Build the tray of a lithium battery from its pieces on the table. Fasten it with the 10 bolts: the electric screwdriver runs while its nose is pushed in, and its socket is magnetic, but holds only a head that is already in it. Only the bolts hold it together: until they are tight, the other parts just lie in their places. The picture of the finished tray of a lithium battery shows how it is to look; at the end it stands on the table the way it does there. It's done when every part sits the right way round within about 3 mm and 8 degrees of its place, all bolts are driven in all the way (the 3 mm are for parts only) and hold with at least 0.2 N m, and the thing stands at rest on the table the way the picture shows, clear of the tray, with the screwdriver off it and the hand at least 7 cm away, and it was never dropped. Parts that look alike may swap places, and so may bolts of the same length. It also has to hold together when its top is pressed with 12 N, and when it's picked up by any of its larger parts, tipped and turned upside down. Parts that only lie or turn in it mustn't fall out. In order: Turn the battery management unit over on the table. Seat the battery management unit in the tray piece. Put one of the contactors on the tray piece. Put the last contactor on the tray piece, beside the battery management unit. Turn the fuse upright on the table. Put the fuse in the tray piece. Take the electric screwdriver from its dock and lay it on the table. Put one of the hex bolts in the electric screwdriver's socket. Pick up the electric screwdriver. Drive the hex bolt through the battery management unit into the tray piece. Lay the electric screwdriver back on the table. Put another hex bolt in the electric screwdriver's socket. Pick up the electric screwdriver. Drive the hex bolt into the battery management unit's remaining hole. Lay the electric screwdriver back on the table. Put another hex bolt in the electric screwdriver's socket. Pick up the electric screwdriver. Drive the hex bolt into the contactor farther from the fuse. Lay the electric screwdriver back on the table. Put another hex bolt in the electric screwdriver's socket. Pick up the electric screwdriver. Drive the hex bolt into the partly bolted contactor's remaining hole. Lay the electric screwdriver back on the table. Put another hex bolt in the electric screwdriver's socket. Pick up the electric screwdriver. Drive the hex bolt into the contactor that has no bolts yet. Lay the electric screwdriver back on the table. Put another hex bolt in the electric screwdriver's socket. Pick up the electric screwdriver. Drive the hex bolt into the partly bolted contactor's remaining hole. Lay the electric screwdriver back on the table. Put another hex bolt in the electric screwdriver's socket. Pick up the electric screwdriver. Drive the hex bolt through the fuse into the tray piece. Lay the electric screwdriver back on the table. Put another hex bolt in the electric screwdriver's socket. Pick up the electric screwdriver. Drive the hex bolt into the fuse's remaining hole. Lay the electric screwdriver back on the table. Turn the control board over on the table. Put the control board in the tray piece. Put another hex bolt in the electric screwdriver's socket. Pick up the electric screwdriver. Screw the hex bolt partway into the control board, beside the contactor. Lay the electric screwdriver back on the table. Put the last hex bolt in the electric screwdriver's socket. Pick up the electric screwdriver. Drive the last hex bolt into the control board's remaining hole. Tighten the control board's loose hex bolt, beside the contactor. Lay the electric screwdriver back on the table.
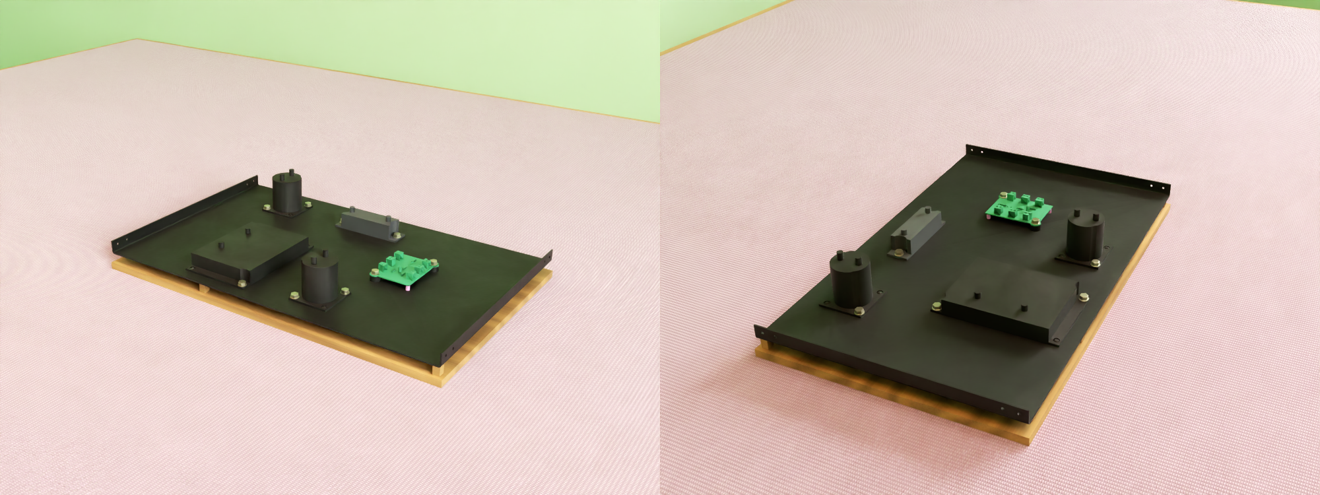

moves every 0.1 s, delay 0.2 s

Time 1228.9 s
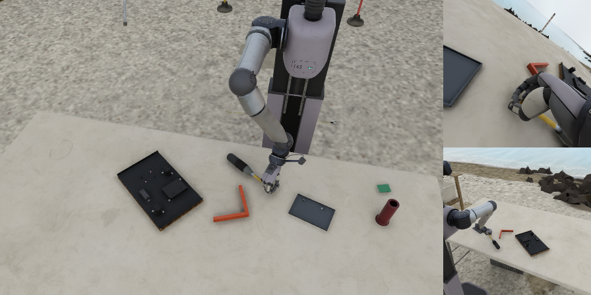C549 R547779433517597480425499434000t515534590i516543591m506537557r491535550e517676468

hold
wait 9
R502495500502500502500
R503489499505500505500
R504482497508500507500
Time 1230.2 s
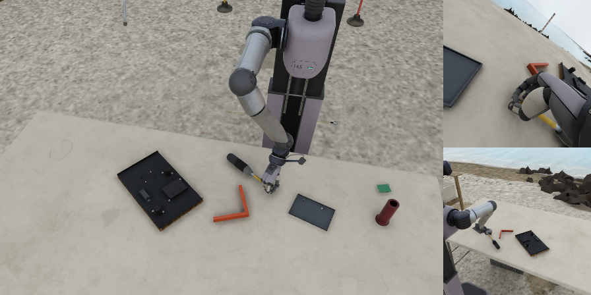C549 R547778433516597481425499434000t515534590i516543591m506537557r491535550e517675468

R504477497510500509500
R504473498512500511500
R503472499513500512500
R503478500510499509500
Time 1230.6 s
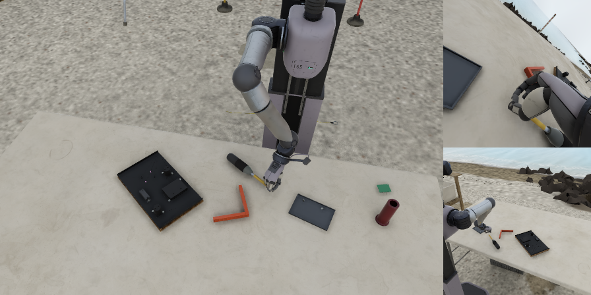C549 R548771432507599491425499434000t515534590i516543591m506537557r491535550e521668467

R502487501506500505500
R501495501
R500499501501500501500
hold
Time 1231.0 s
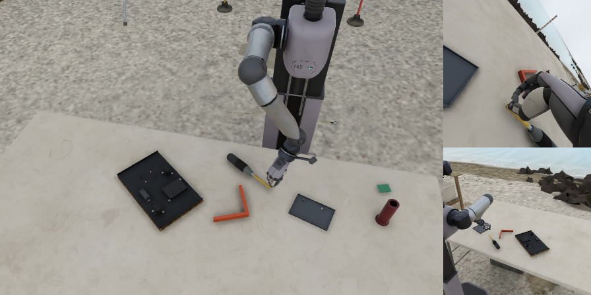C549 R549766432499600500425500433000t515534590i516543591m506537557r491535550e524663466

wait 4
R501499500
hold
hold
B499501500
B496506500
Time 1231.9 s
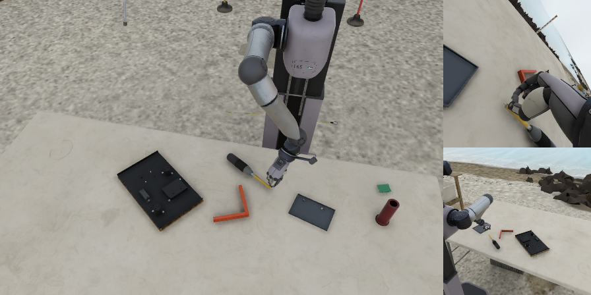C549 R548766432499600501426499433000t515534590i516543591m506537557r491535550e524663466

B489514500
B482523500
B475532499
B470539499
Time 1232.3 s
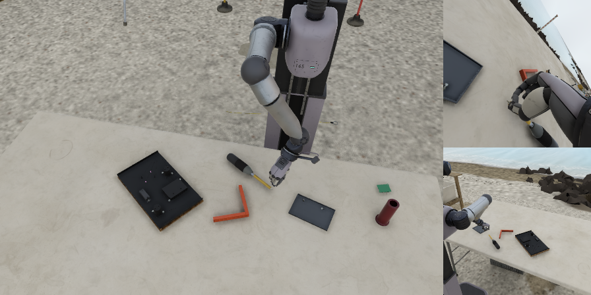C549 R554766435499600501426500433000t515534590i516543591m506537557r491535550e530663469

B465544500
B463548500
B461551499
B461551499
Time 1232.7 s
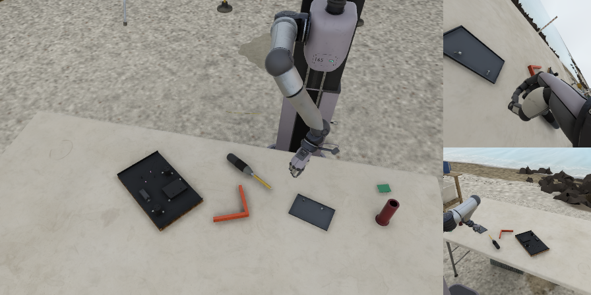C549 R576766446499600501425500433000t515534590i516543591m506537557r491535550e552663480

B462549499
B464546499
B468541500
B473535500
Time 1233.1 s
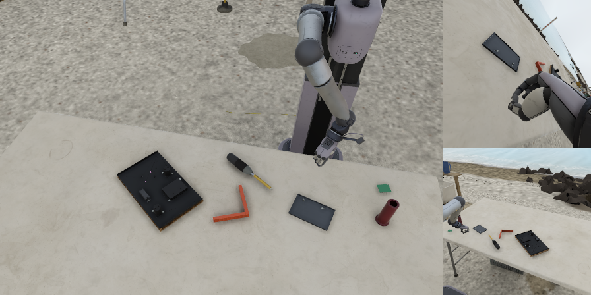C549 R601766458498600501425499434000t515534590i516543591m506537557r491535550e577663491

B480527499
B487518499
B493508500
hold
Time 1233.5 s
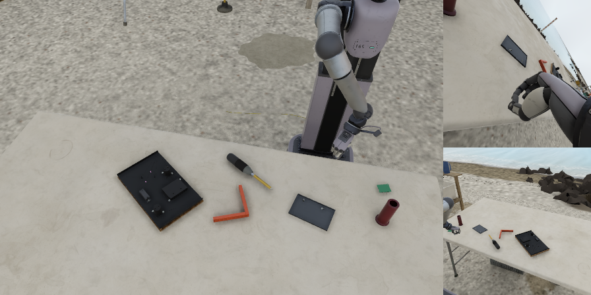C549 R616765464498600501425499434000t515534590i516543591m506537557r491535550e591663498

hold
hold
hold
hold
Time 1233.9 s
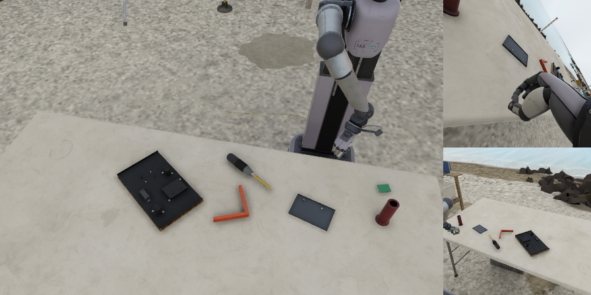C549 R615766464499600501425500434000t515534590i516543591m506537557r491535550e591663498

hold
hold
hold
hold
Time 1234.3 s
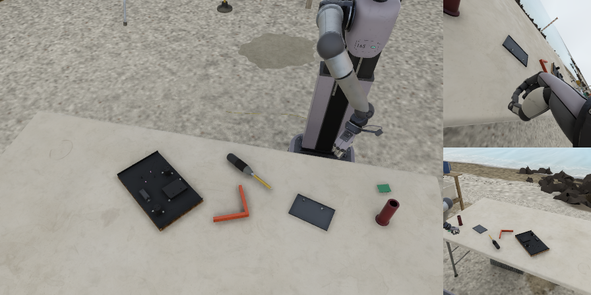C549 R615766464499600501425499434000t515534590i516543591m506537557r491535550e591663498

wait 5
R490499500
R470498500
R451497500
R441497499
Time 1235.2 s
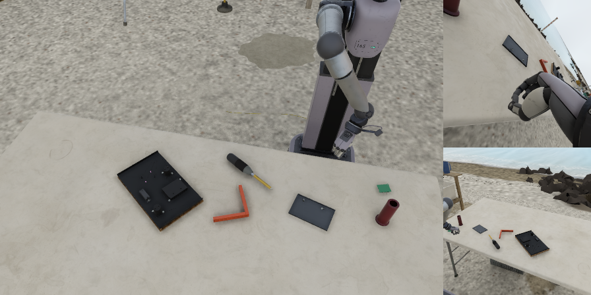C549 R614766464499600501425499434000t515534590i516543591m506537557r491535550e589662499

R438498500
R438497500
R439497501
R440497500
